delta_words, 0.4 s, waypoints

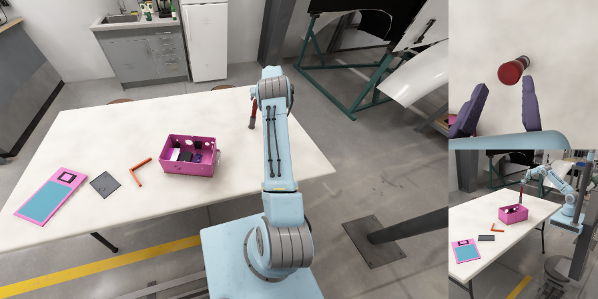R 214 562 841, -5 89 45, 99 0 11, 48. Base. Camera 1568, 0 78 63, 100 0 0

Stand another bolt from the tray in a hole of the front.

R up 19 away 1 close 37
